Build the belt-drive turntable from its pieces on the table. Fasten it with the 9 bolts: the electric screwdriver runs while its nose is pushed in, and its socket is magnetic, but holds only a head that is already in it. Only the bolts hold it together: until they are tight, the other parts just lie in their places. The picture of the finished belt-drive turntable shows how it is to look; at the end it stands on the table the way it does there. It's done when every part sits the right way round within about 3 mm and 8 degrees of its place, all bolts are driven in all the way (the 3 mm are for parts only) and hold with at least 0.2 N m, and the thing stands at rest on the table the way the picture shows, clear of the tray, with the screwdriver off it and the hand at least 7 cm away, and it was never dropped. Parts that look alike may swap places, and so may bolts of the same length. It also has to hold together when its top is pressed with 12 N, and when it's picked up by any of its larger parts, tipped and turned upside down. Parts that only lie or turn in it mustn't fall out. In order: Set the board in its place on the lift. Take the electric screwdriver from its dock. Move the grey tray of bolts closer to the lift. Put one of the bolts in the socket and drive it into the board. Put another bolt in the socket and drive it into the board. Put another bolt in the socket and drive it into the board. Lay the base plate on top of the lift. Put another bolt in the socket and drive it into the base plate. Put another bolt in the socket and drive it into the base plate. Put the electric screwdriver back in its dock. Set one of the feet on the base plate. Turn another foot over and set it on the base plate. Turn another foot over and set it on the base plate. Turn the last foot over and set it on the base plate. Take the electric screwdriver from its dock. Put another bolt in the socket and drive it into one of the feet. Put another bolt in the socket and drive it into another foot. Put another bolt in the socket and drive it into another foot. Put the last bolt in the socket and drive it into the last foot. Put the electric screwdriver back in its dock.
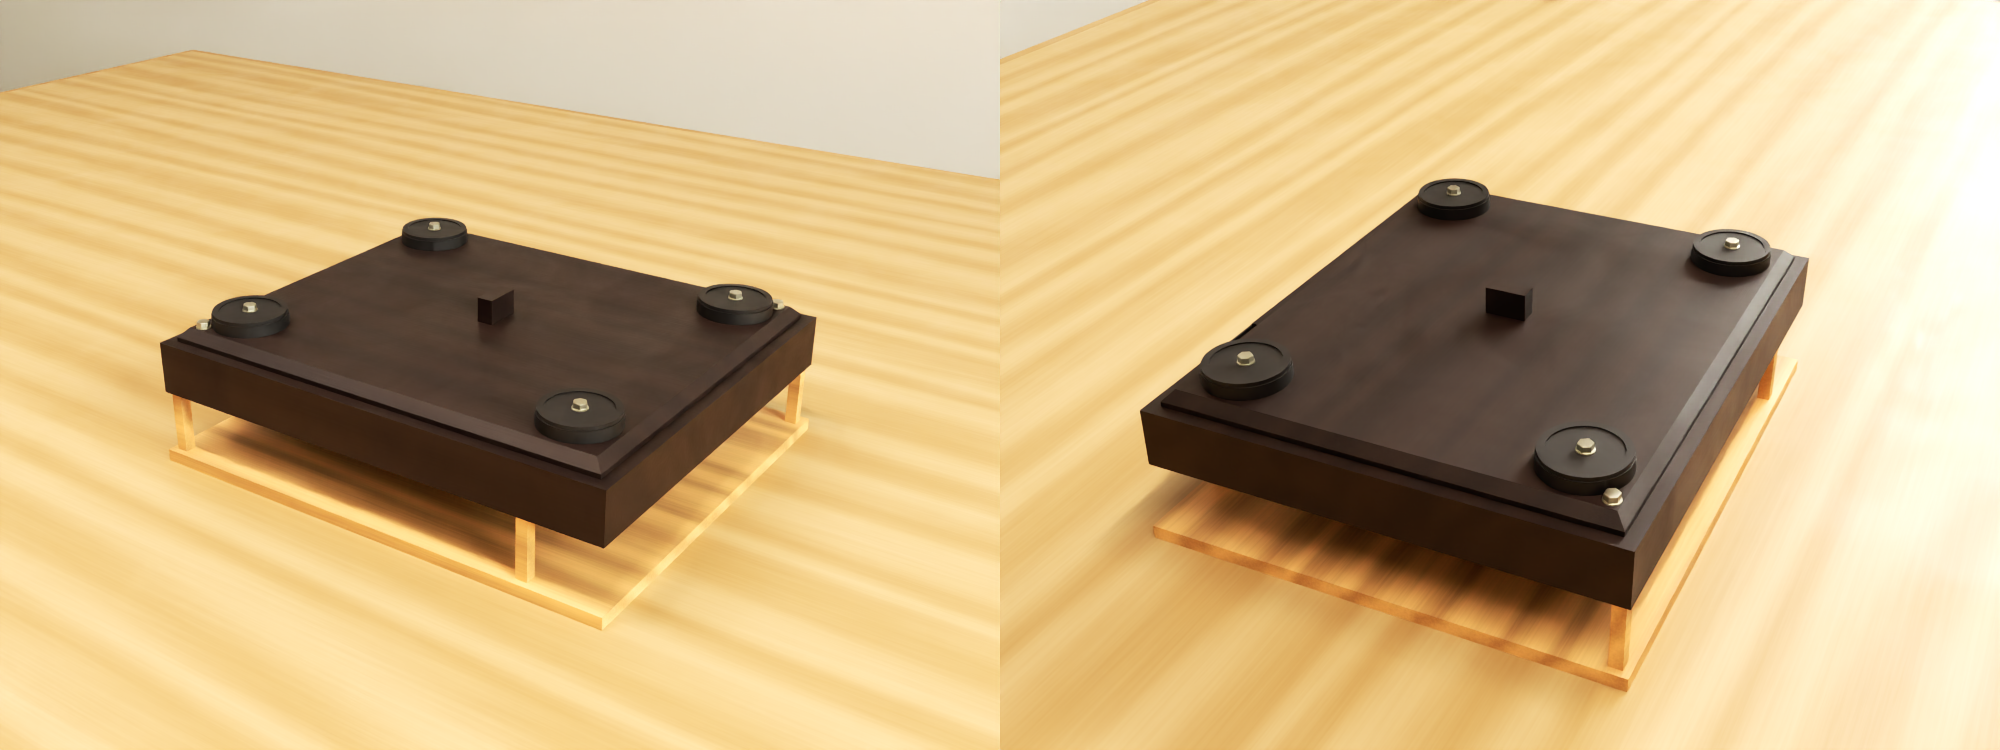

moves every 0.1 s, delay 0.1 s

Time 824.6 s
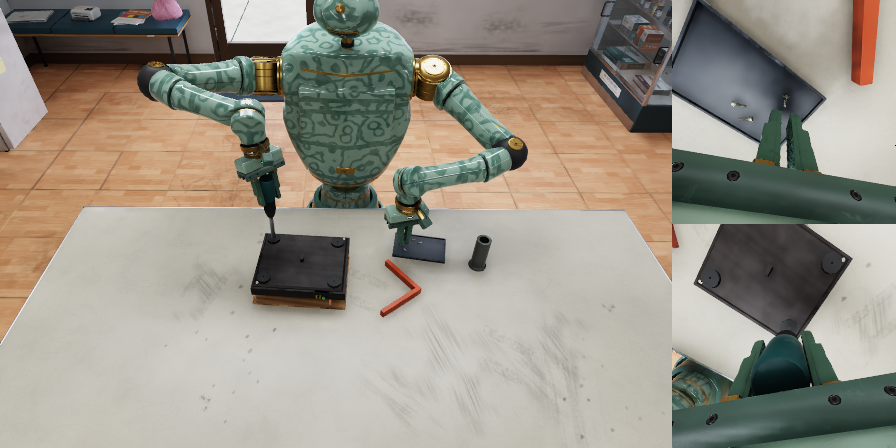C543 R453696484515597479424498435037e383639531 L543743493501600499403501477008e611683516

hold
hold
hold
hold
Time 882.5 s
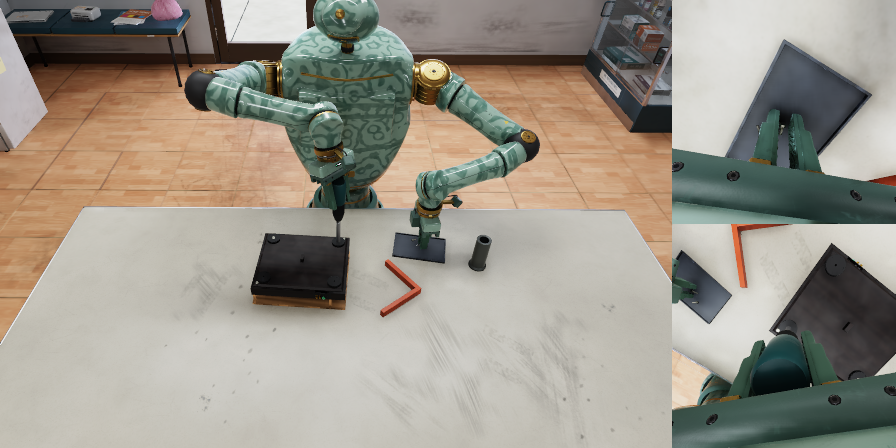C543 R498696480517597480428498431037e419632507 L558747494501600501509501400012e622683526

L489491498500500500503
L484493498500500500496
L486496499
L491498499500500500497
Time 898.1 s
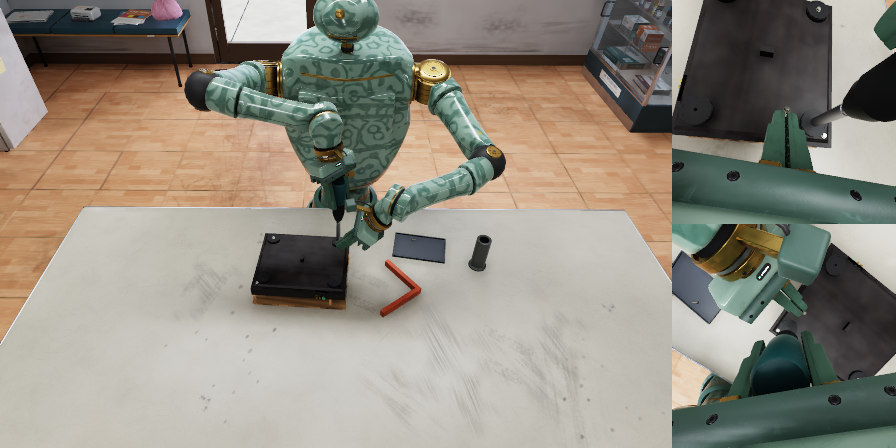C543 R498696480517597480428498431037e419632507 L497724470436576512518500598002e592681502

L500512501
L500511501
L500509500
L500507499
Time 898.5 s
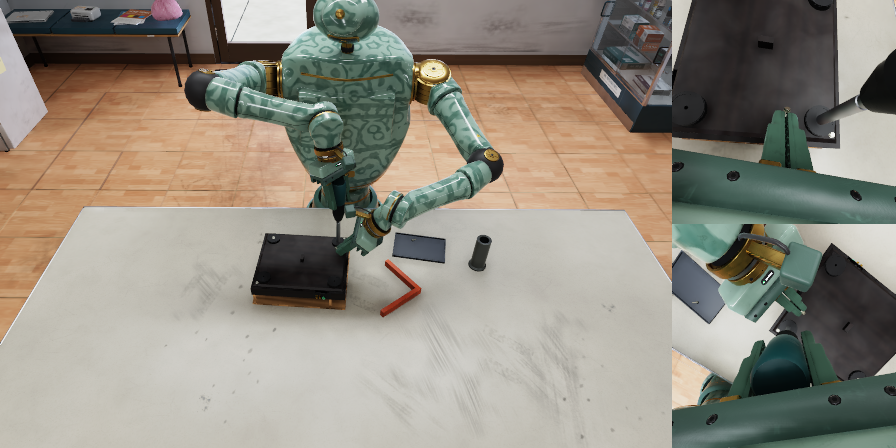C543 R498696480517597480428498431037e419632507 L497729470436576512519500598002e592683503

hold
L500502500500500500500
hold
R500505500
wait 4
R500504501
hold
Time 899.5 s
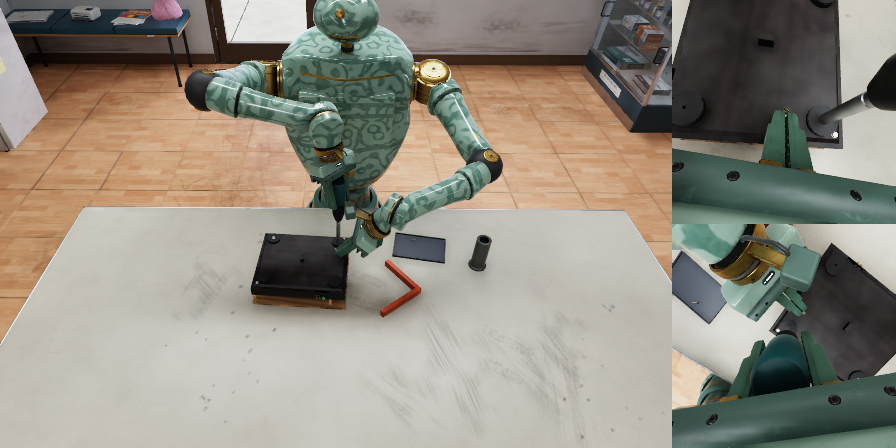C543 R498696480517597480428498431037e419632507 L497729470436576512519501598002e592684503

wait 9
R500504500
R500502500
R499499500
R499498500
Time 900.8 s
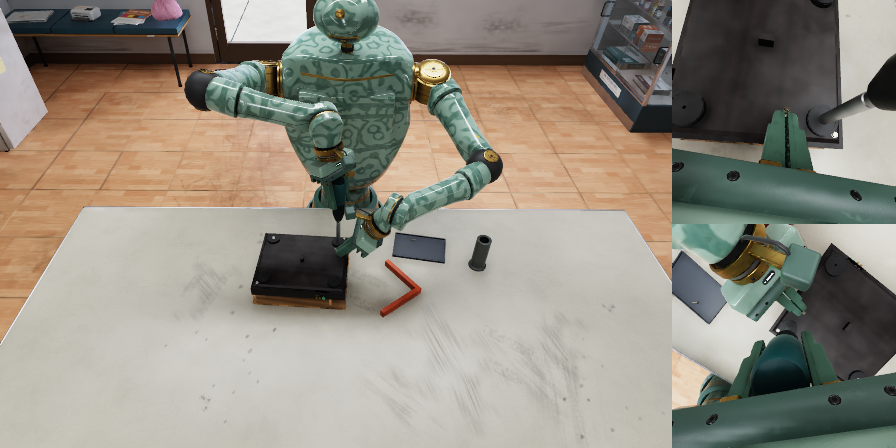C543 R498696480517597480428498431037e419632507 L497729470436576512519501598002e592684503

R499499501500499500500
R500499501500498501500
R500498500501497501500
R500497500
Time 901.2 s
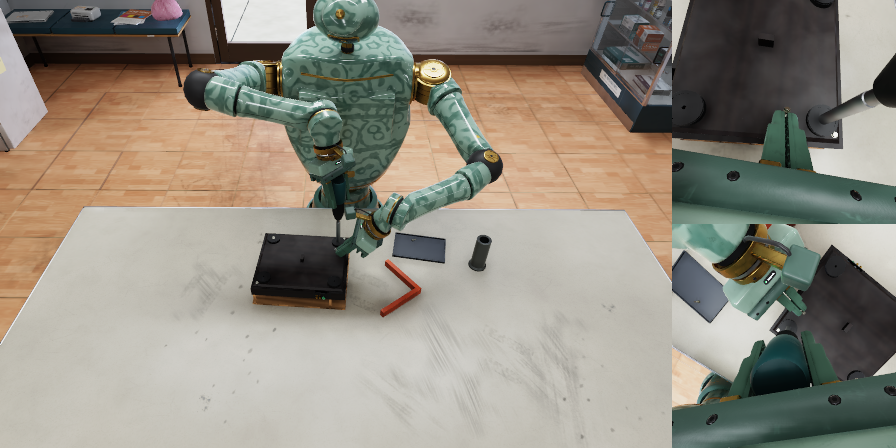C543 R497695481517596480429498430037e418632508 L497729470436576512519501598002e592684503

R499495501
R499494502
R499494501
R500495500
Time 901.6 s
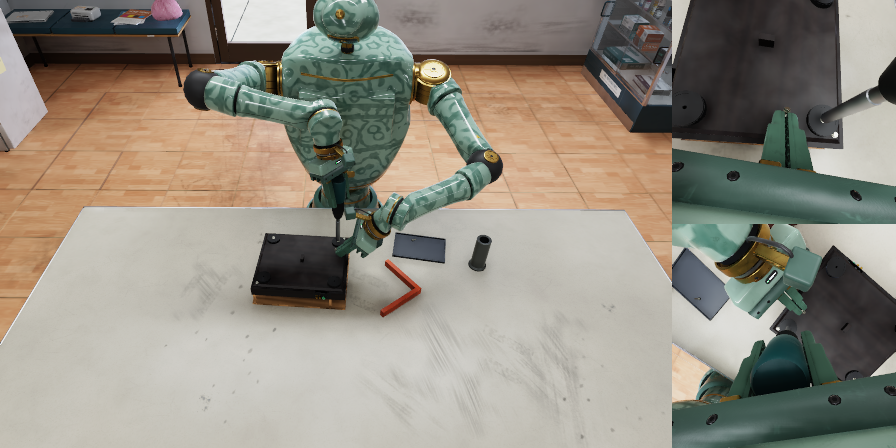C543 R497694481517597481430499428037e418631508 L497729470436576512519501598002e592684503

hold
hold
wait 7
R500495501 L500498500
R500488501 L500493501
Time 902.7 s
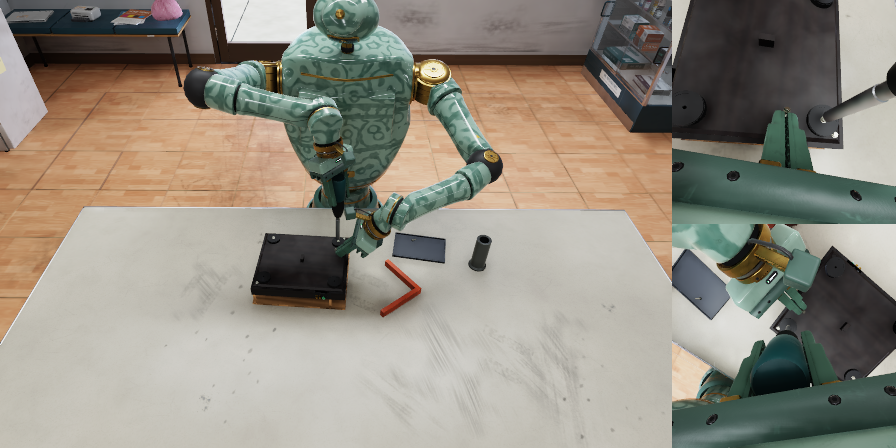C543 R497693480517597481430499428037e418631508 L497729470436576512519501598002e592684503

R502479500 L500483501
R505472499 L501476501500500501500
R517474493 L511477499501500507500
R532478486499499500500 L524484497503500514500
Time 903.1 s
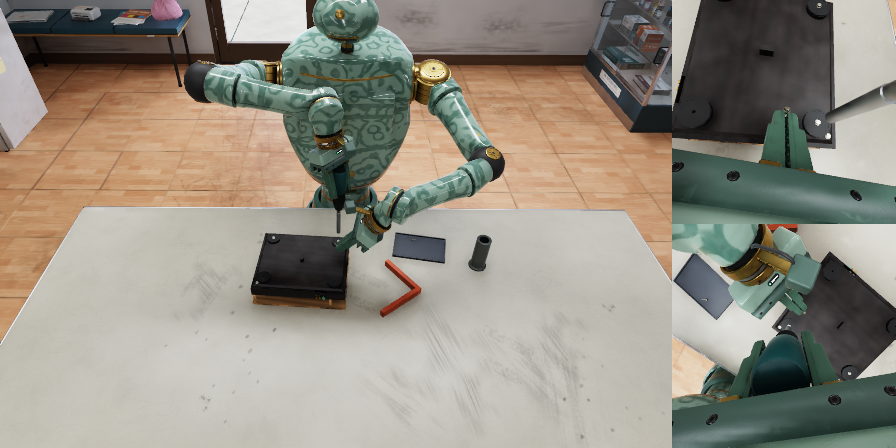C543 R498686480517597482430499428037e420627509 L497723469436576512519501598002e592681503

R542483481499498500500 L536491495504500520500
R544485479 L542495493505500524500
R544485478500499499500 L544496492505500525500
R544484477499498499500 L544497492505500525500
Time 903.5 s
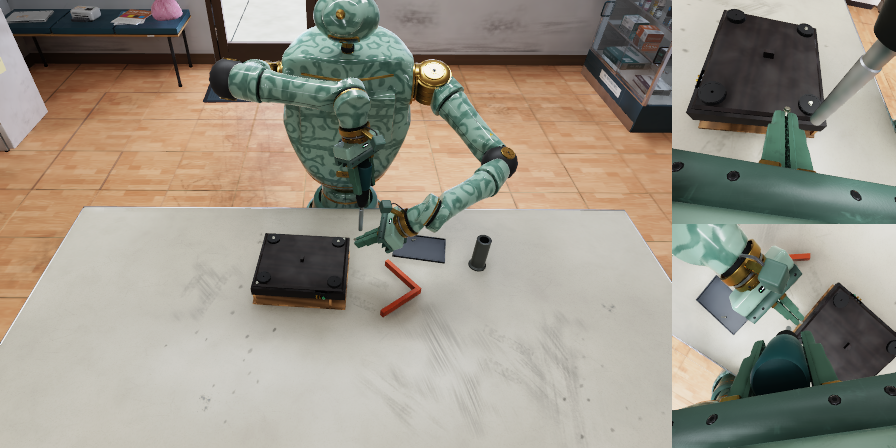C543 R514678472517597482432498427037e437625507 L511718467418555515518500598002e605688512

R542486479 L542497492504500523500
R537490482499499500500 L537498493504500521500
R524498489 L526498496503500515500
R510506496 L516498498501500509500
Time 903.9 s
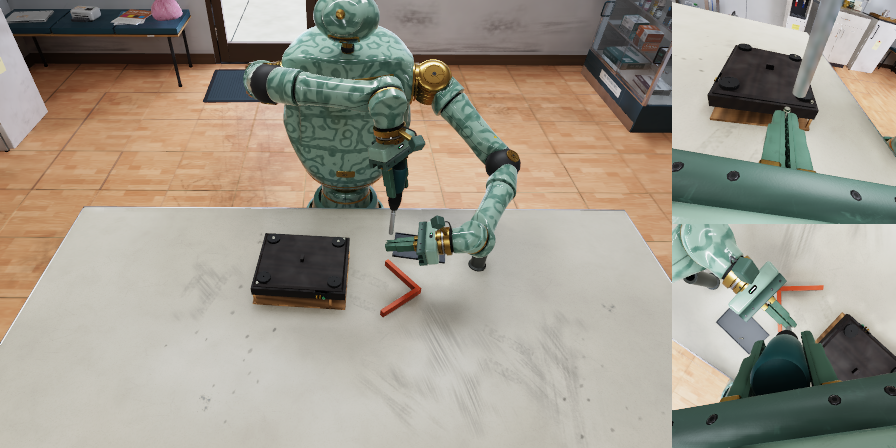C543 R532672463517597483434499425037e460628507 L529717463405524518518500598002e610695519

R501506500499500499500 L507498500501500505500
L502499500
hold
R500499501
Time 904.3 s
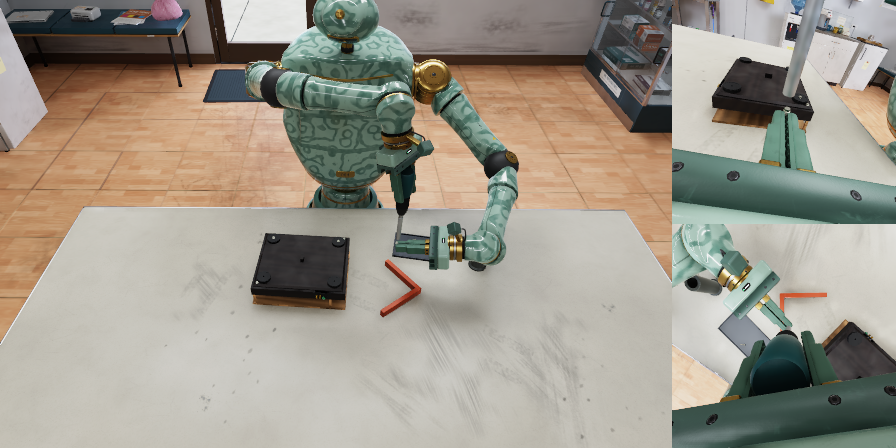C543 R535675462518597482434498425037e463630507 L533717463403515518518499598002e610696520

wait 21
L500499501
hold
hold
hold
hold
hold
hold
hold
hold
hold
hold
hold
R499500502
R499502502
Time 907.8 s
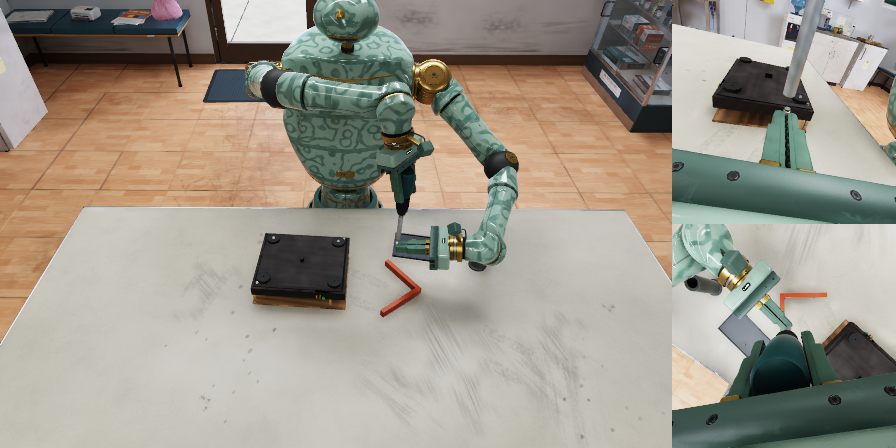C543 R535675462518597482434498425037e463630507 L533717463403515518518500598002e610696520

R499504502
R499505503
R499504503
R499502502
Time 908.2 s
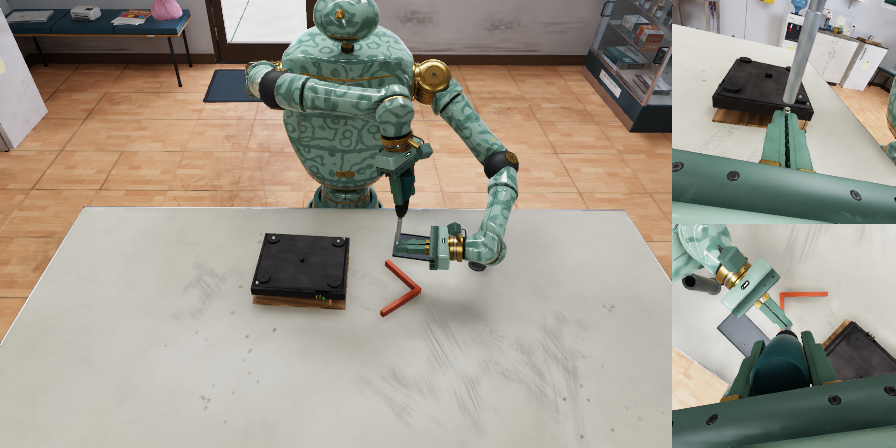C543 R534677462518597482434498425037e462631506 L533717463403515518518499598002e610696520

hold
hold
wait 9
R500500501
R500501500
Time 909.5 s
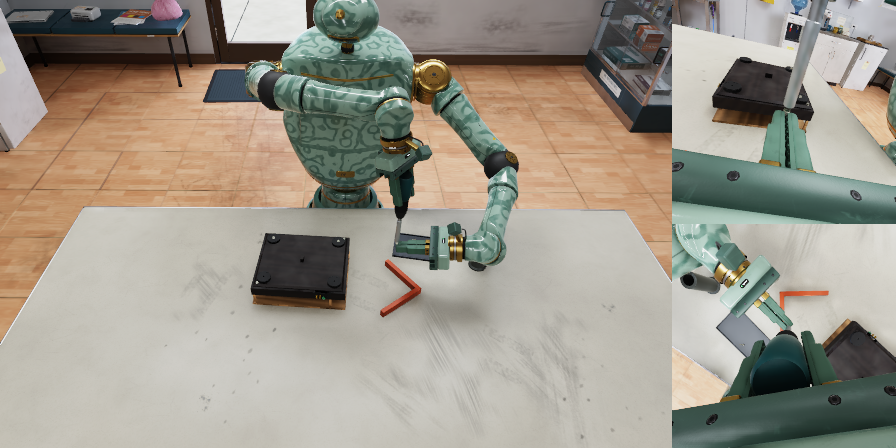C543 R534678462518597482434498425037e461631506 L533717463403515518518500598002e610696520

R500502500
R500502501
R500502502
R500502501
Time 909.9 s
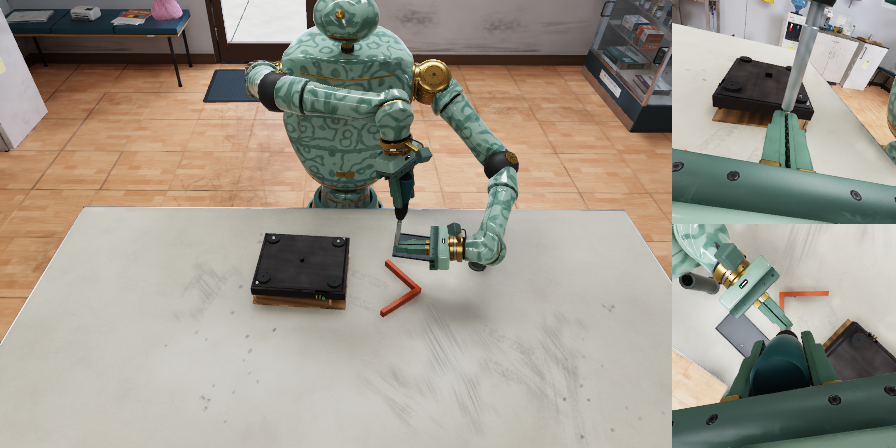C543 R534679462518597482434498425037e461632506 L533717463403515518518499598002e610696520

R500504501 L500497501500500503500
R500505501 L500497501501500506500
R500505501 L499496500501500508500
R500505502 L499496500502500509500
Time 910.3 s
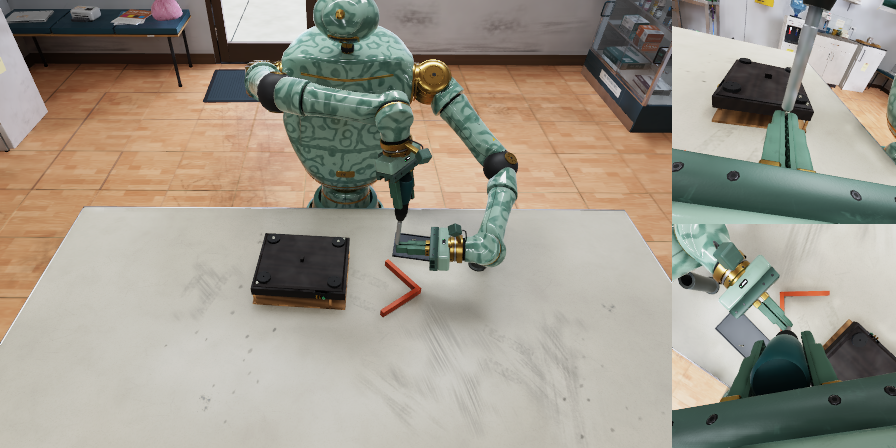C543 R535680462518597482434499425037e461632505 L534718463402512518518500598001e609697520

L499496501502500508500
L500496501501500507500
L499497501
hold
